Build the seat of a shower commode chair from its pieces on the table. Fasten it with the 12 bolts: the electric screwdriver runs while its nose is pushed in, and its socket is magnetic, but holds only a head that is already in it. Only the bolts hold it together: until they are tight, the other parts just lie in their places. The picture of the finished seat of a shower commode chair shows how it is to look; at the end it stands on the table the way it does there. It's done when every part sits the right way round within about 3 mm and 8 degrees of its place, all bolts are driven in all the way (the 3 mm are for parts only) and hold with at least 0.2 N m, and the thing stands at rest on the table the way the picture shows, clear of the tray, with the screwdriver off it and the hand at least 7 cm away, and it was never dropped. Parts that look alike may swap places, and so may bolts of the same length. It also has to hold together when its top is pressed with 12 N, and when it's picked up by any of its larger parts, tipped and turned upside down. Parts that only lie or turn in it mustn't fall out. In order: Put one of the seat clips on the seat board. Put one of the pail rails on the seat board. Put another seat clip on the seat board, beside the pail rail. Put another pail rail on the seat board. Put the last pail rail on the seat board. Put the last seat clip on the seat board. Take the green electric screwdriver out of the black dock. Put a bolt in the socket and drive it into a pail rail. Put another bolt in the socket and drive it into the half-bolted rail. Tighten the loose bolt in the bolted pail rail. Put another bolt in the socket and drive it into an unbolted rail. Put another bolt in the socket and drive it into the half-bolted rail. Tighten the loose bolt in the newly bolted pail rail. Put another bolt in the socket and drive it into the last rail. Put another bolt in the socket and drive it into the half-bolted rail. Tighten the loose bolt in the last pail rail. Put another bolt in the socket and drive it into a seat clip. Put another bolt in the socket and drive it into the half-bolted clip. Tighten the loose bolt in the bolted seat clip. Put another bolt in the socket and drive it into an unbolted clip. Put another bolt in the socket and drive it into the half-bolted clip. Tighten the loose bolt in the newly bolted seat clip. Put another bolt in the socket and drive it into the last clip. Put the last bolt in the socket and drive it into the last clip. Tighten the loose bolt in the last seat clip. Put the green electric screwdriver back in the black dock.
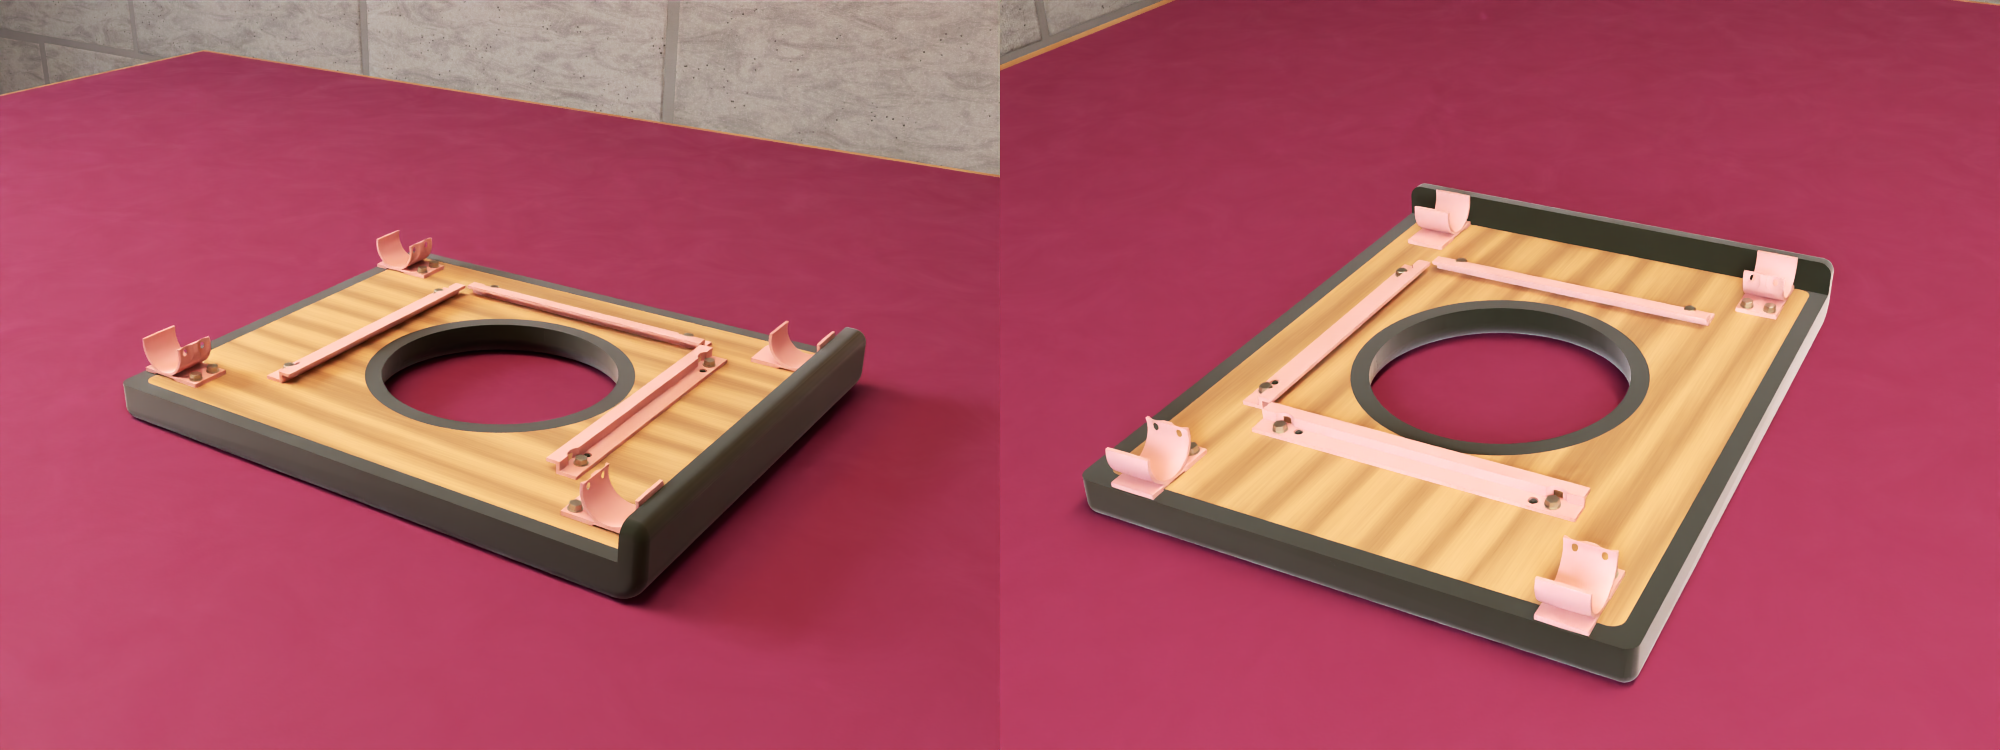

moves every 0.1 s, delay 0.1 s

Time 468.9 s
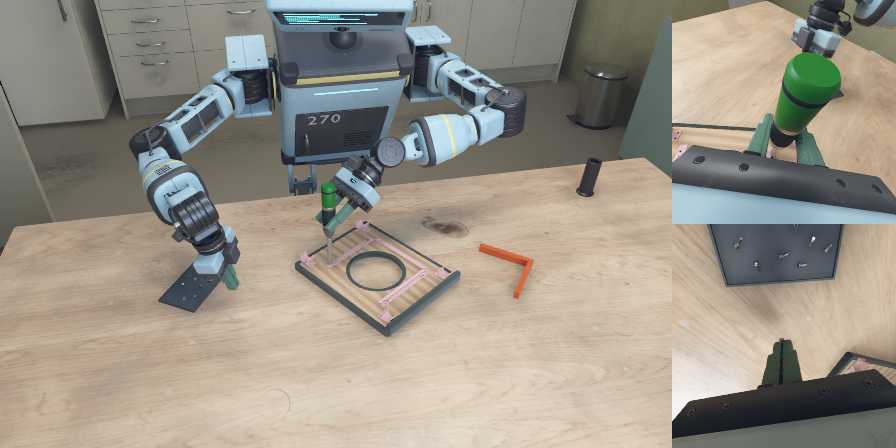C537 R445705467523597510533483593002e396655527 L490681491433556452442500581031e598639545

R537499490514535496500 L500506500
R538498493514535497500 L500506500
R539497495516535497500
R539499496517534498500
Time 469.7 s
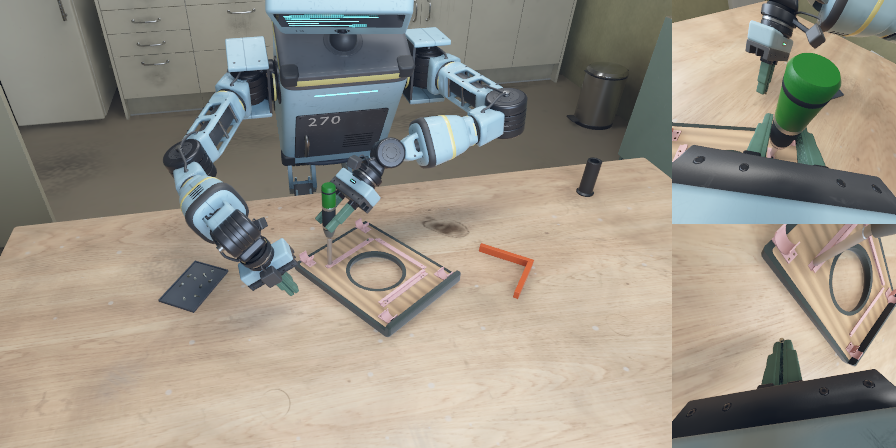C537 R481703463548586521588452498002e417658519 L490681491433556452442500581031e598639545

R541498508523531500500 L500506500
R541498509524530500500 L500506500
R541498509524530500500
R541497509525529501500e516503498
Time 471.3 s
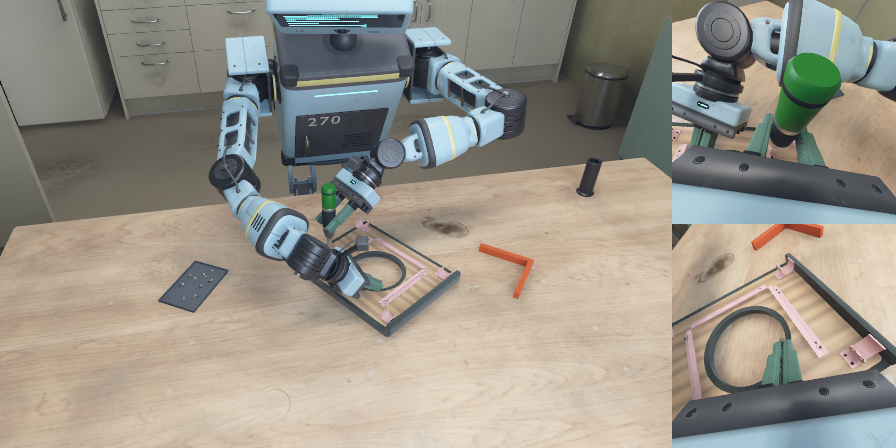C537 R522711473569566530540500408002e439668519 L490682492433556452442500581031e598640545

R500504500
hold
hold
hold
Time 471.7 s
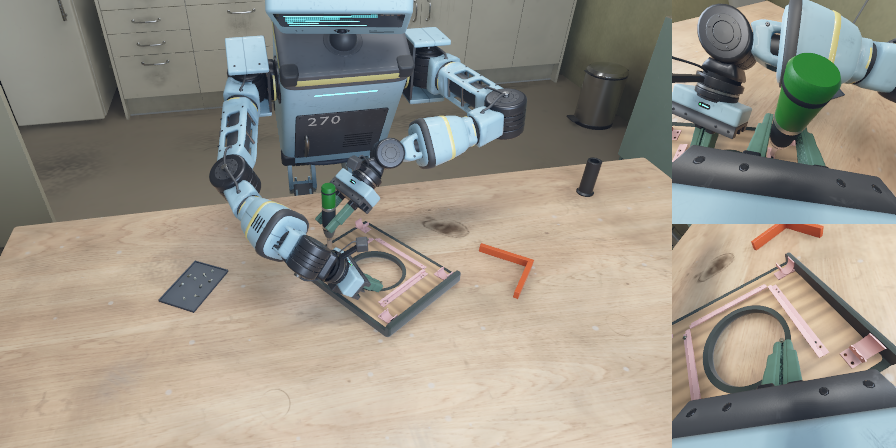C537 R522711473569566530540500408002e439668519 L490682492433556452442501581031e598640545

hold
hold
hold
hold
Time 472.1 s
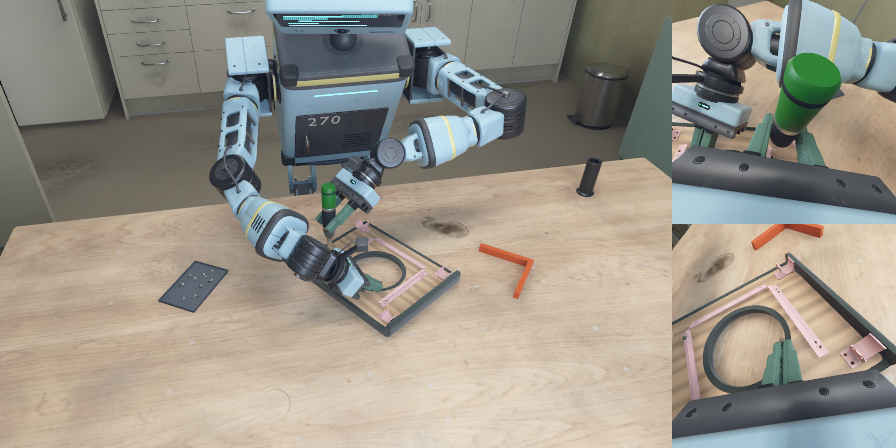C537 R522711473569566530540500408002e439668519 L490682492433556452442501581031e598640545

hold
hold
hold
L501502500
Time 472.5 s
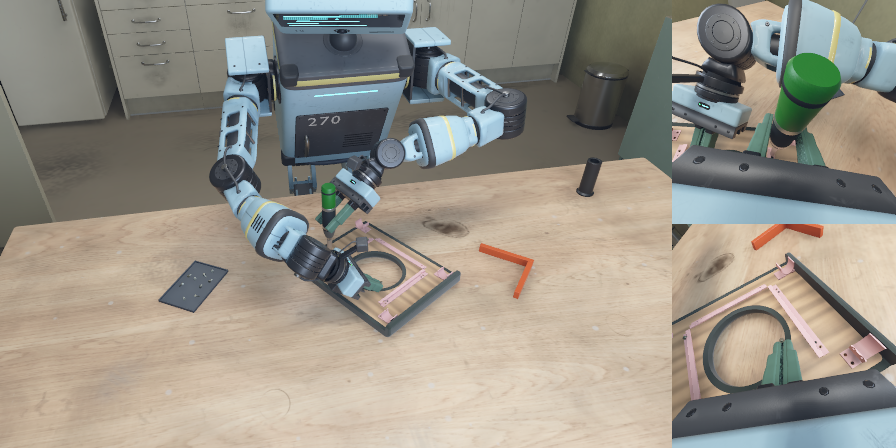C537 R522711473569566530540500408002e439668519 L490682492433556452442501581031e598640545

L501499500
L501496500
L500494500
L501490500
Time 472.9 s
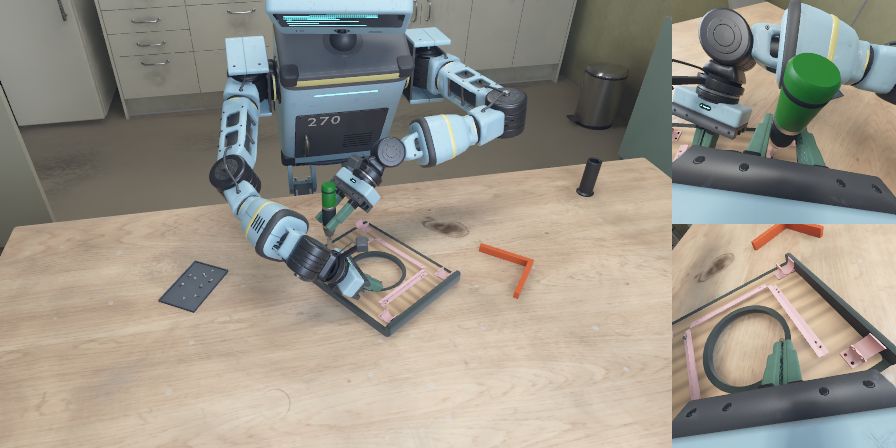C537 R522711473569566530540500408002e439668519 L490681491433556452442500581031e599639545

R500505500500500501500 L502487501
L511491509
L522495519
L530497528
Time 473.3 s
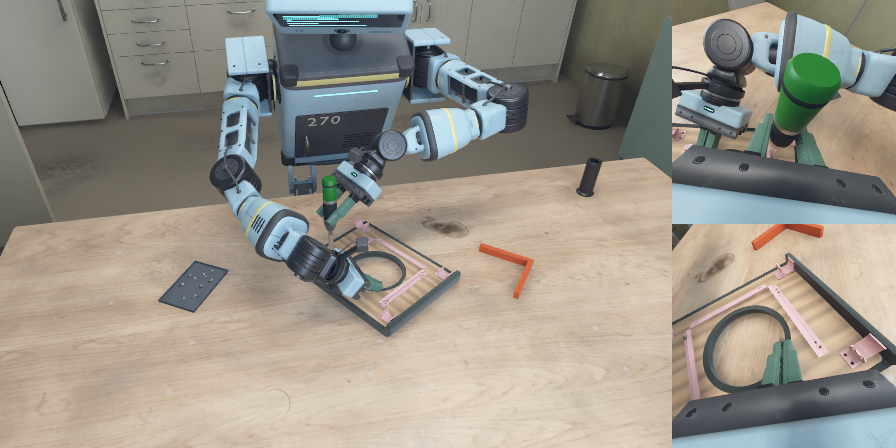C537 R522711473569566530540500408002e439668519 L493677494433557452442500581031e604636548

L532499532
L533499532e535498526
L533500531
L527502525
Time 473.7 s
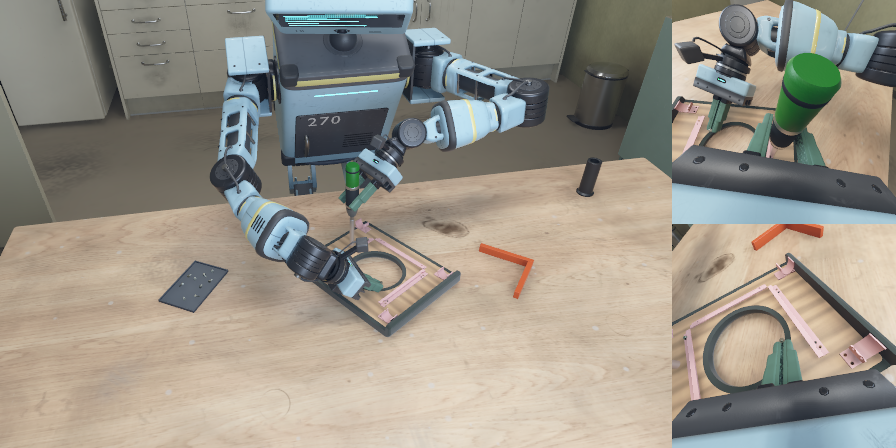C537 R522711473569566530540500408002e439668519 L507676508433557452442500581031e619636559

L518505516
L509506507
L504506501
L501504500
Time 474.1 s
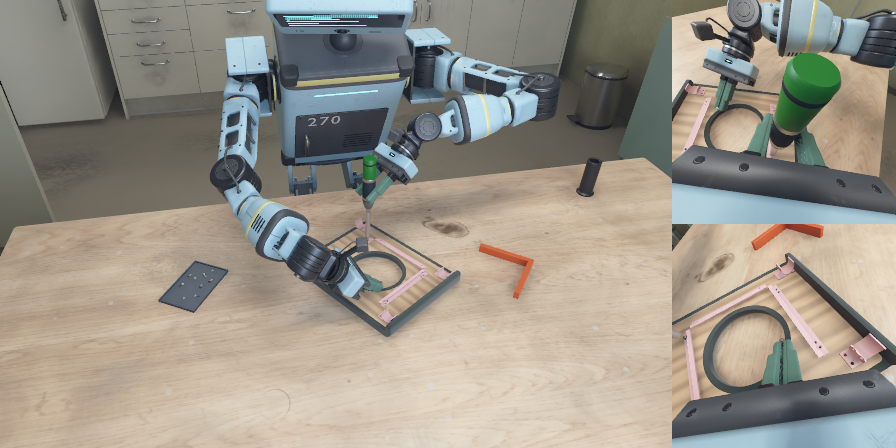C537 R522711473569566530540500408002e439668519 L514678514433557452442500581031e624638564

L500503500
hold
L500501500
L501501500
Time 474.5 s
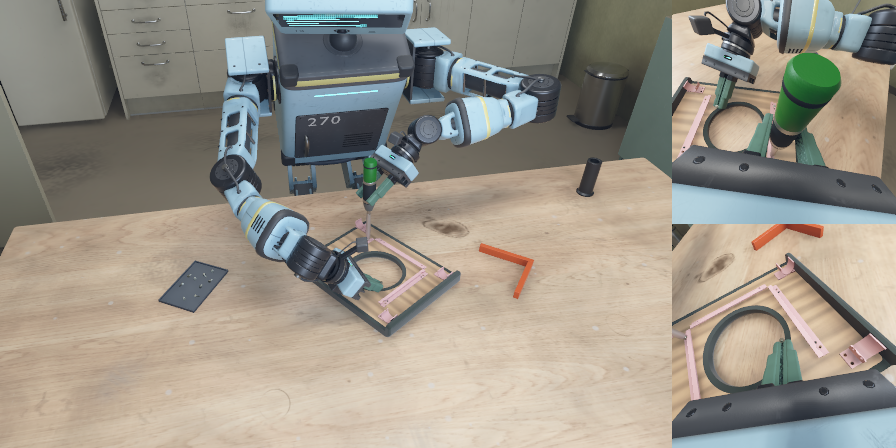C537 R522711473569566530540500408002e439668519 L514679514433557452442500581031e624639564

L501502500
L501502499
L500502499
L501504500
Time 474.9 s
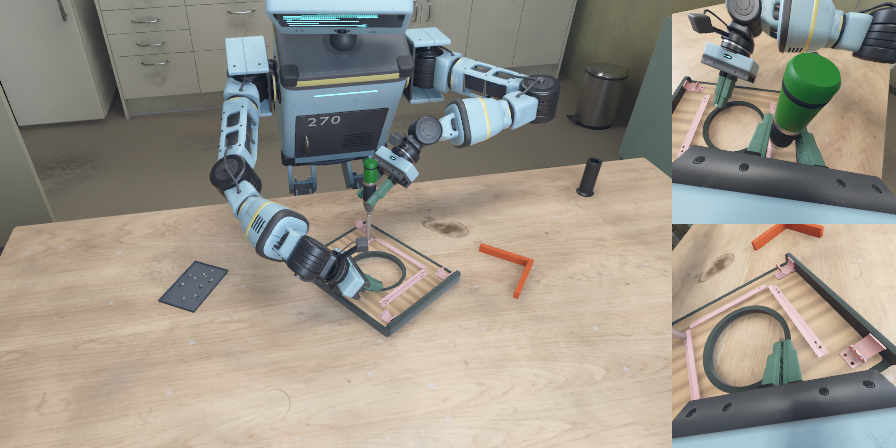C537 R522711473569566530540500408002e439668519 L514680514433557452442500581031e624639564

L501505500
L501506500
L501506499
L501507499
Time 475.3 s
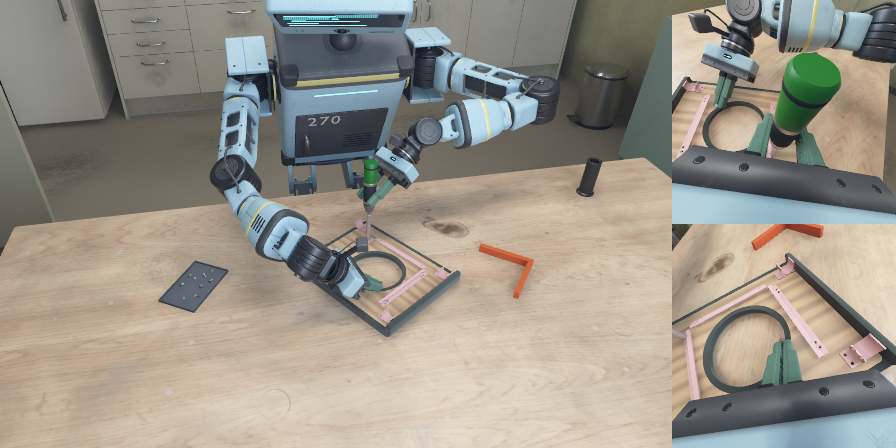C537 R522711473569566530540500408002e439668519 L514681514432556452442500582031e624641564

L501506499
L501506499
L501506500
hold
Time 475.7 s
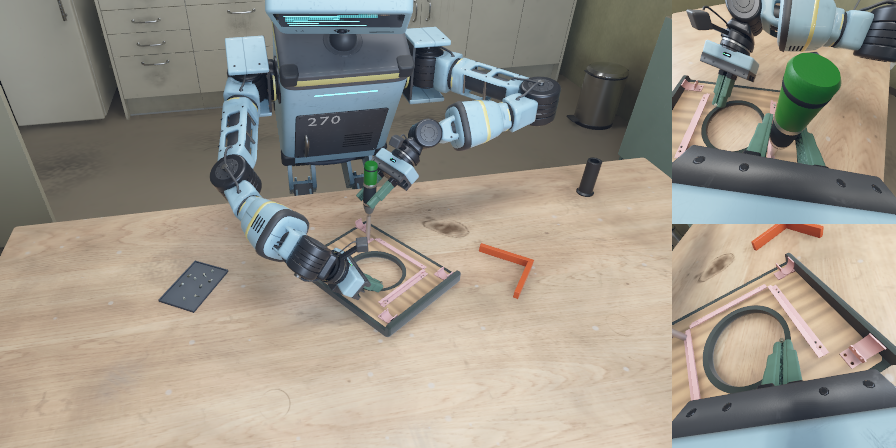C537 R522711473569566530540500408002e439668519 L514681514432556452442500582031e624641564

L500506499
L500506498
hold
hold
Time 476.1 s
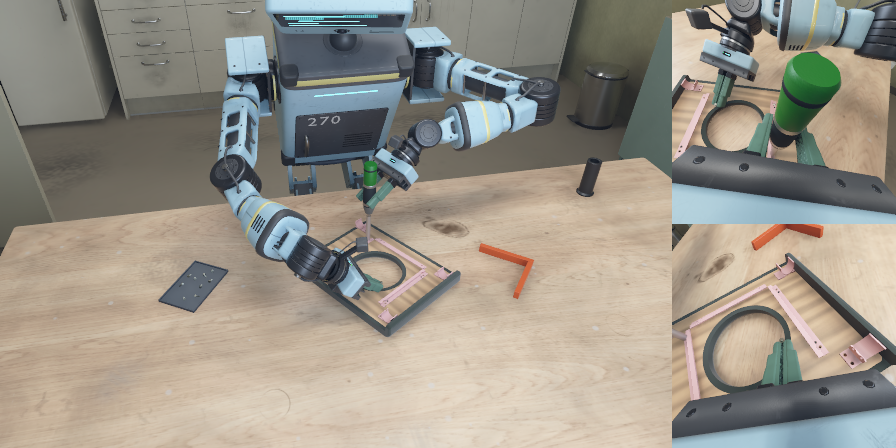C537 R522711473569566530540500408002e439668519 L514682514433556452442500582031e624641564

hold
hold
hold
L501506499
